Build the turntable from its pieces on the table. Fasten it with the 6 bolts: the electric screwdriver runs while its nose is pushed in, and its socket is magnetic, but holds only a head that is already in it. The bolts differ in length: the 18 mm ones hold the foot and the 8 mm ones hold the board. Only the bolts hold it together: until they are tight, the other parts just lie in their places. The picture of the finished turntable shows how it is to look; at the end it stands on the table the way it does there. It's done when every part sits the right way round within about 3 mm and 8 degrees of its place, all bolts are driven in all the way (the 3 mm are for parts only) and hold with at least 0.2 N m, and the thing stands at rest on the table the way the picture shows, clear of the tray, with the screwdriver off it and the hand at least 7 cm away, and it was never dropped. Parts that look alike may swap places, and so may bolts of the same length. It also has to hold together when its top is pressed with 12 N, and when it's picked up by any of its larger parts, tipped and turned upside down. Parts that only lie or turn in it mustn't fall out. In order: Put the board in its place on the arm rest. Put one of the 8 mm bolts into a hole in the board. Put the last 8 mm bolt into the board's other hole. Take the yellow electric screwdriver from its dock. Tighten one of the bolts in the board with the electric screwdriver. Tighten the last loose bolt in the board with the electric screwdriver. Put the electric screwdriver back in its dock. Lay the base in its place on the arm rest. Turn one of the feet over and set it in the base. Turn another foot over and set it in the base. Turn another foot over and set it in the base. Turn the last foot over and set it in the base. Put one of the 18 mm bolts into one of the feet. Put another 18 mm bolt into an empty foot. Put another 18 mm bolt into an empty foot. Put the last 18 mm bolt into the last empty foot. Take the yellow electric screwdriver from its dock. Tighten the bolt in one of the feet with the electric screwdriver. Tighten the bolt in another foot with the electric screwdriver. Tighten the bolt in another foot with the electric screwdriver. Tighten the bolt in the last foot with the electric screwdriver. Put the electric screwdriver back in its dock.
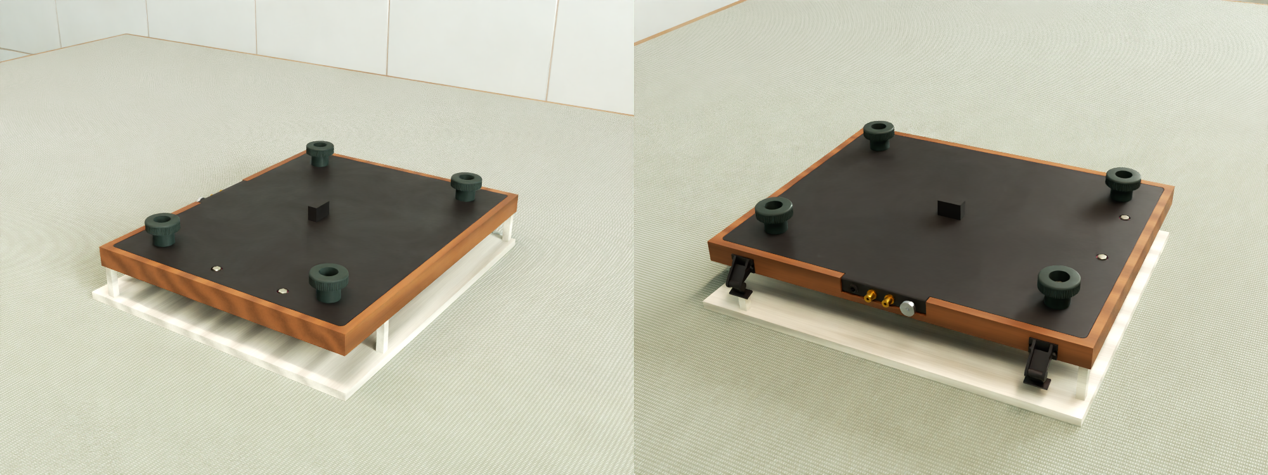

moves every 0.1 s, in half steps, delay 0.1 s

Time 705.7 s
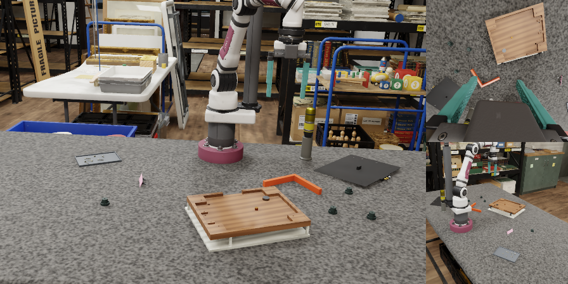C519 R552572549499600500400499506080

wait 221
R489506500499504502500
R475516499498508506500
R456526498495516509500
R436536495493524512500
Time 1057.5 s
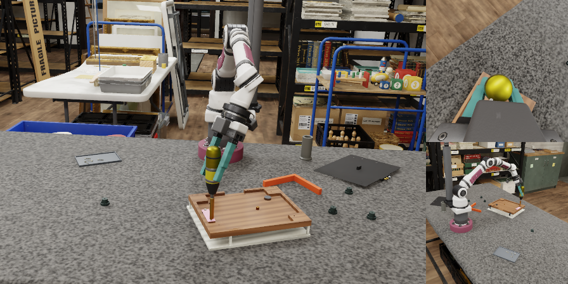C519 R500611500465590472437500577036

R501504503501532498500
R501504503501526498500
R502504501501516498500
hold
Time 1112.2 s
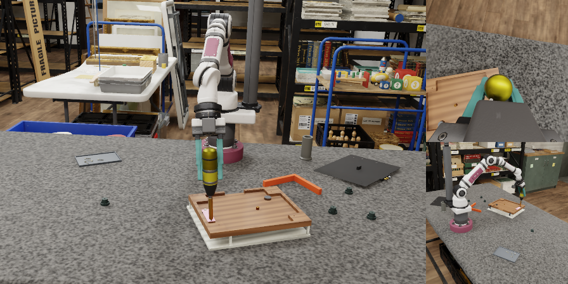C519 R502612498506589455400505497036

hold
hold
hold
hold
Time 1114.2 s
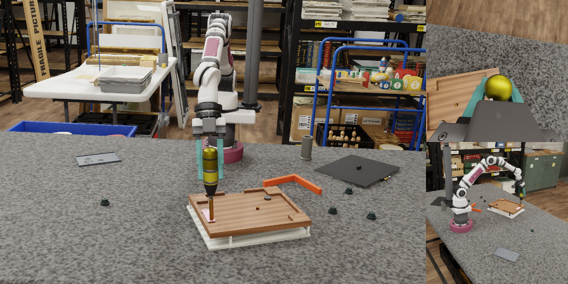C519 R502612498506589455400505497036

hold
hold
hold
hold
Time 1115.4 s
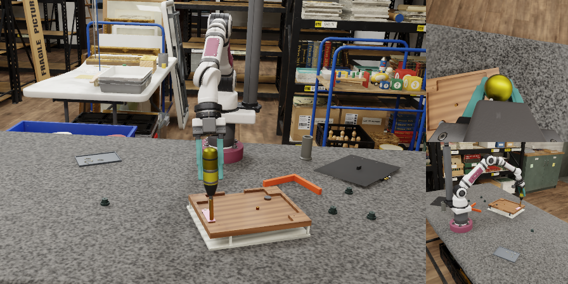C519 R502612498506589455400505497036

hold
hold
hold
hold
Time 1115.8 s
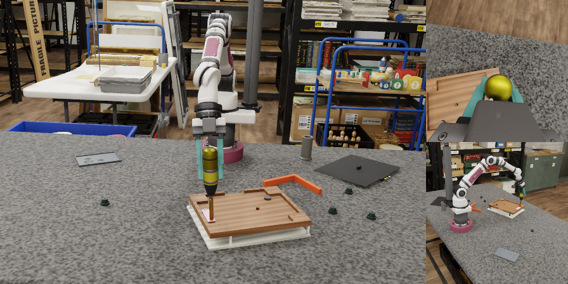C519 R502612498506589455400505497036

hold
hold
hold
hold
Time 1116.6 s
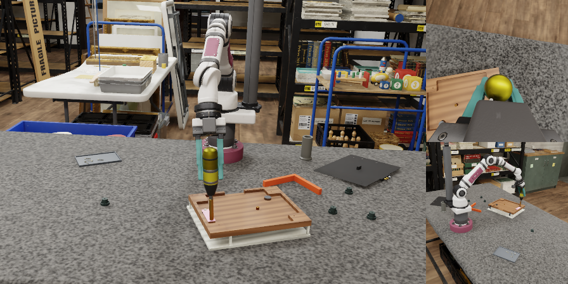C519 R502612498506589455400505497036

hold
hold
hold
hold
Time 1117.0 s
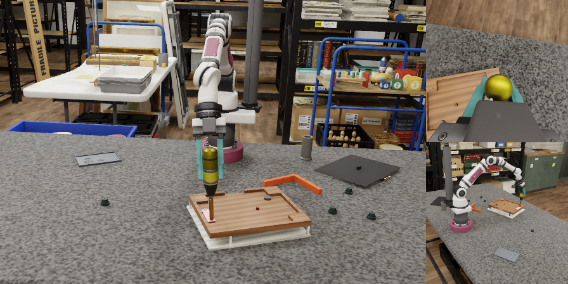C519 R502612498506589455400505497036

hold
hold
hold
hold
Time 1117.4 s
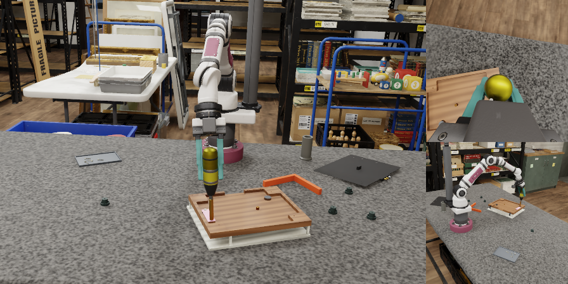C519 R502612498506589455400505497036

hold
hold
hold
hold
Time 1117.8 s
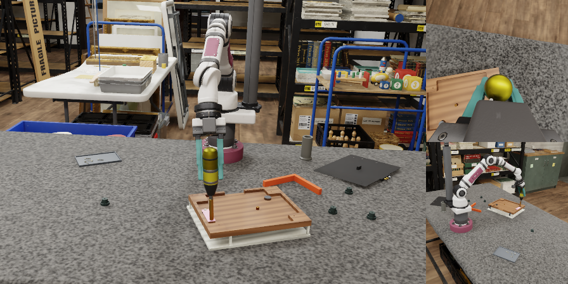C519 R502612498506589455400505497036

hold
hold
R500504500
R500506500
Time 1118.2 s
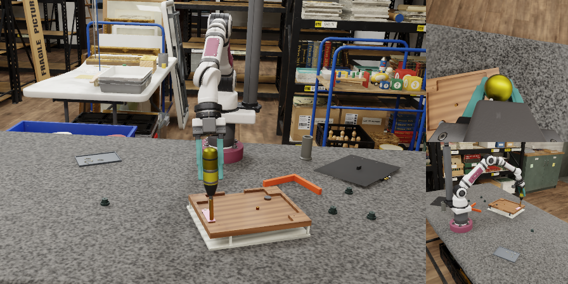C519 R502612498506589455400505497036

R500508500
R500510500
R500510500
hold
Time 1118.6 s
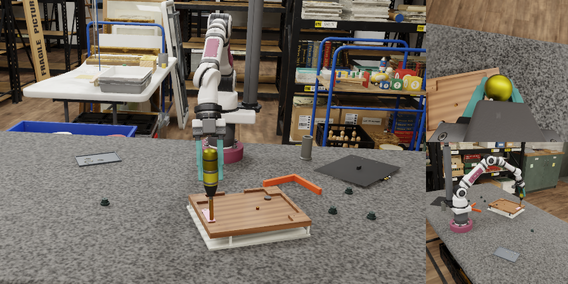C519 R502612498506589455400506497036

hold
hold
hold
hold
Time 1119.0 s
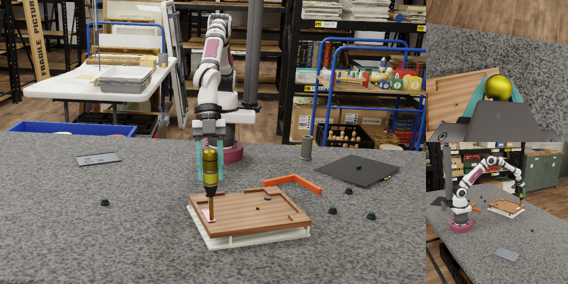C519 R502612498506589455400506497036

hold
hold
hold
R500502500
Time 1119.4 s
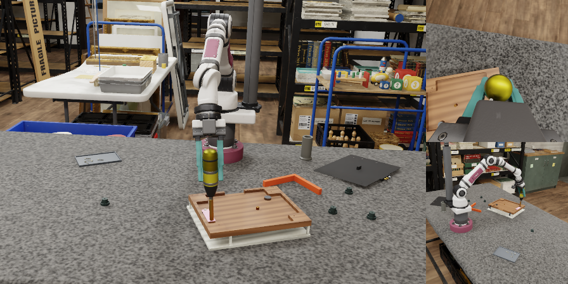C519 R502613498506589455400506497036

hold
hold
hold
hold
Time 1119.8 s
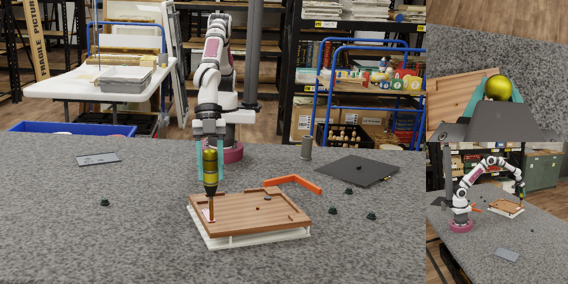C519 R502612498506589455400505497036

hold
hold
hold
hold
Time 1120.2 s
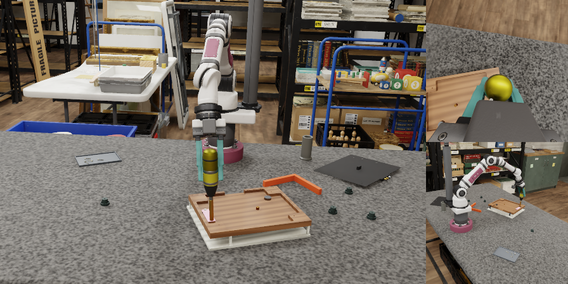C519 R502612498506589455400505497036

hold
hold
hold
hold
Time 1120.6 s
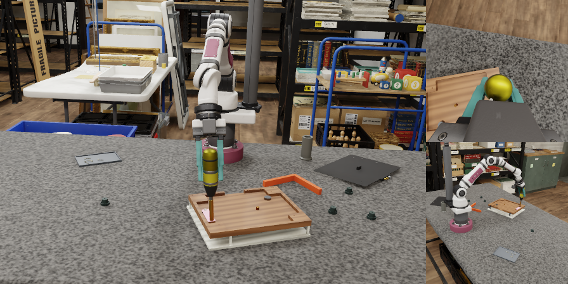C519 R502612498506589455400505497036

hold
hold
hold
hold
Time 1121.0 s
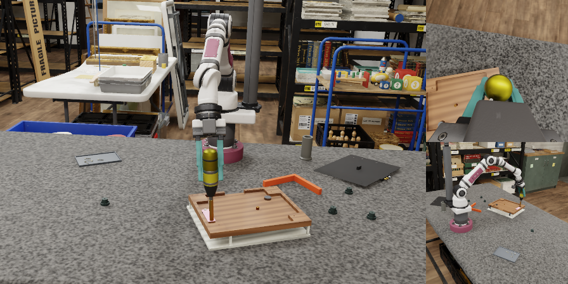C519 R502612498506589455400505497036

hold
hold
hold
hold
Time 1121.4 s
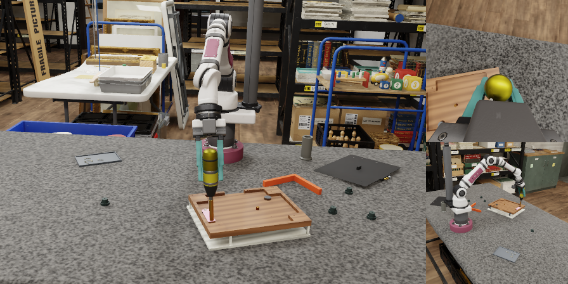C519 R502612498506589455400505497036

hold
hold
hold
hold
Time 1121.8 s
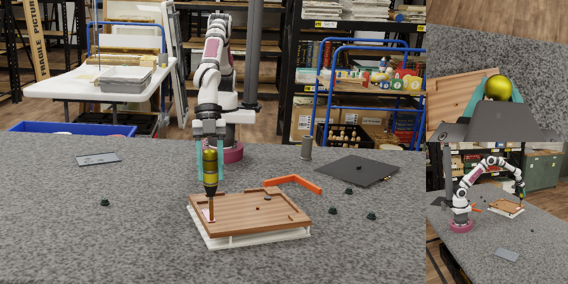C519 R502612498506589455400505497036

hold
hold
hold
hold
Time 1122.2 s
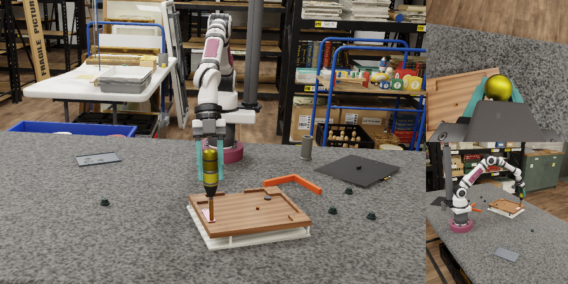C519 R502612498506589455400505497036

hold
hold
hold
hold
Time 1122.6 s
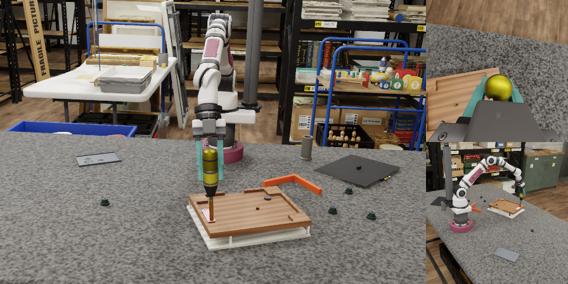C519 R502612498506589455400505497036

hold
hold
hold
hold
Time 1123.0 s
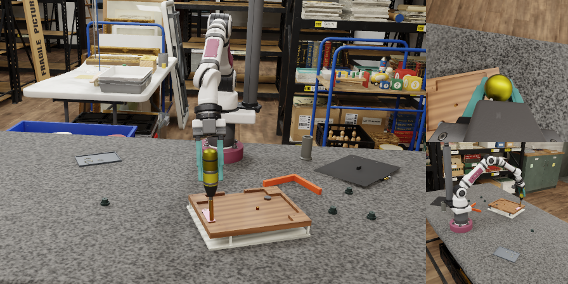C519 R502612498506589455400505497036

hold
hold
hold
hold
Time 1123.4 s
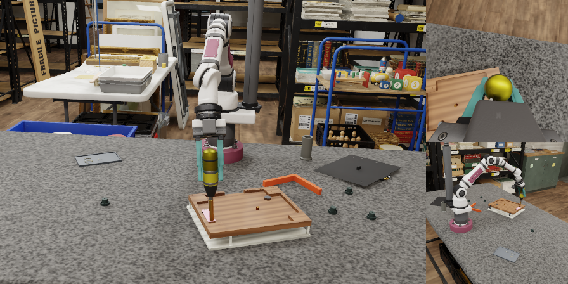C519 R502612498506589455400505497036

hold
hold
hold
hold
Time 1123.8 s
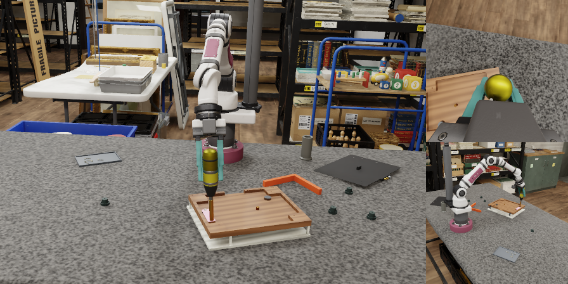C519 R502612498506589455400505497036

hold
hold
hold
hold
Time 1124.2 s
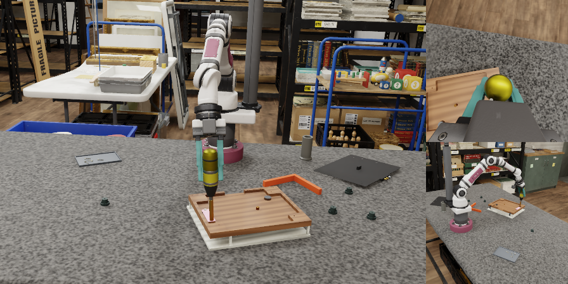C519 R502612498506589455400505497036

hold
hold
hold
hold
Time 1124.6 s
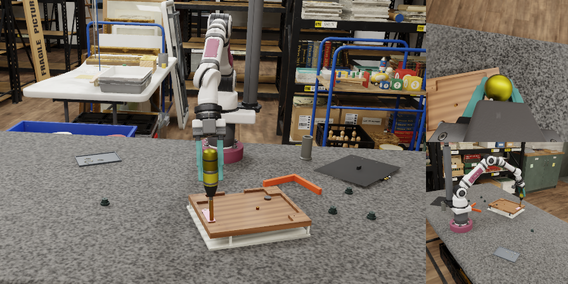C519 R502612498506589455400505497036

hold
R503502499501500503500
R504500500500500504500
R506500500500500506500
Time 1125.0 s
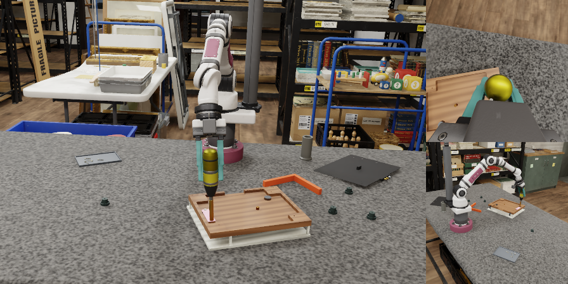C519 R502612498506589455400505497036

R508500501500500506500
R506504500499500504500
R502506501
R500508500
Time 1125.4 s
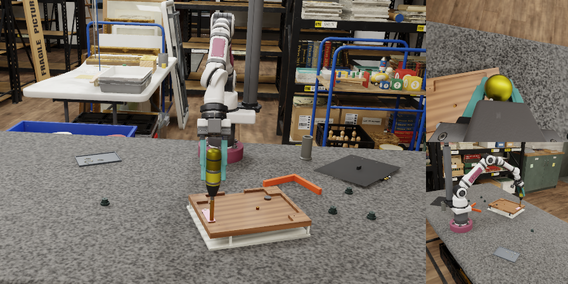C519 R504612498501589455400500497036

R500508500
R502508501
hold
hold
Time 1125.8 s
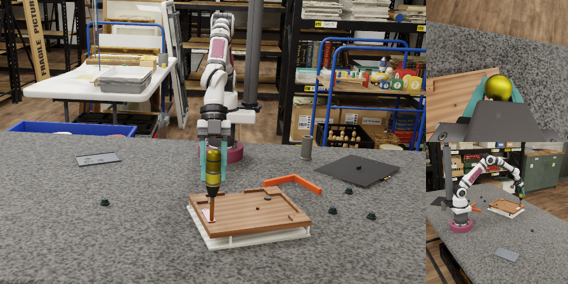C519 R504613498502589454400500497036

hold
R502508501
hold
hold
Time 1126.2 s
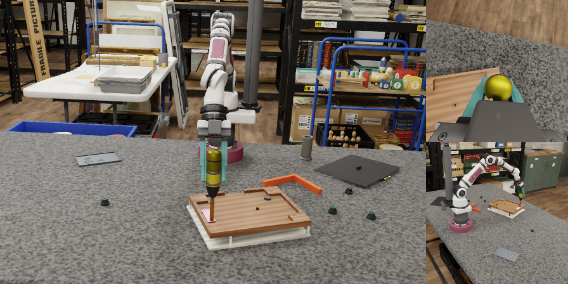C519 R504613498502589454400500496036

hold
hold
R501508498
hold
hold
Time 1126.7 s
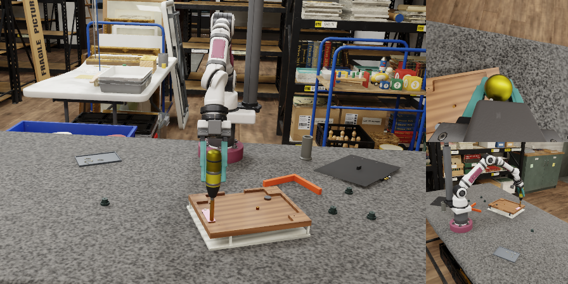C519 R504613498501589455400500497036

hold
hold
hold
hold
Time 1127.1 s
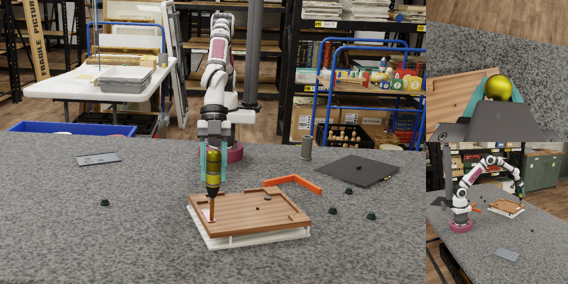C519 R504613498501589455400500497036

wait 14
R503502499500496500500
R503496499500492500500
R501492498501492498500
R500490500
hold
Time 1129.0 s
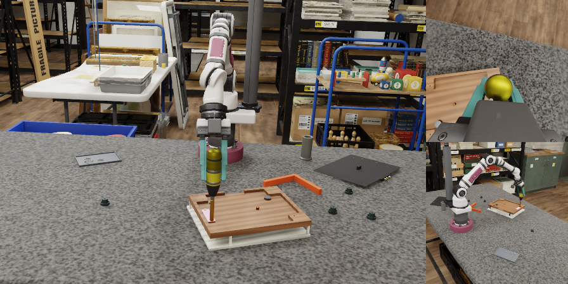C519 R504612498503589455400500493036

R500492500
hold
hold
hold
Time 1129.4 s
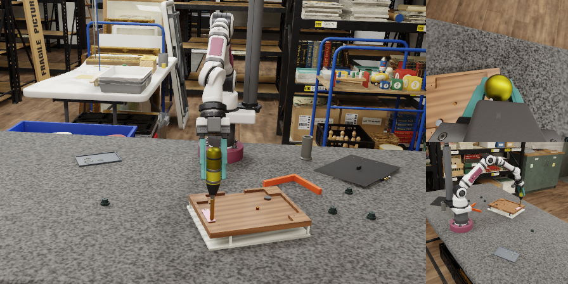C519 R504611498504589455400501493036

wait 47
R502494501
R502476505500498500500
R508458514502494501500
R521462536503482503500
R534472556505470504500
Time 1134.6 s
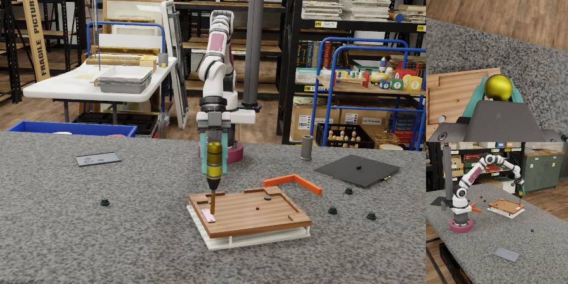C519 R505607500505590456400500491036

R541478567507466505500
R543482572509464505500
R544484575507462503500
R544484575507462503500
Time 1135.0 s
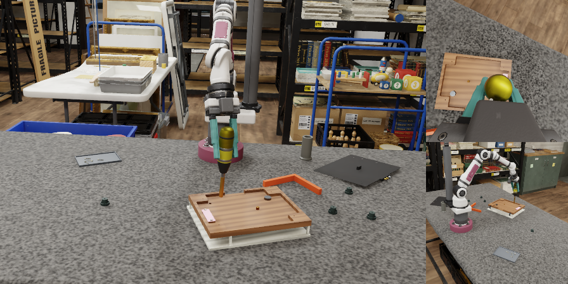C519 R513602513511591461406497467036

R545484573506462502500
R545486573506462502500
R544486570506462502500
R544488570506460502500
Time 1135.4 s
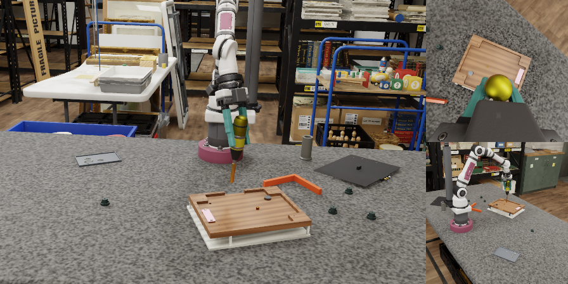C519 R523599529518593468418496442036

R546488571506460502500
R546488571506462502500
R544488570504462501500
R541490571504462501500
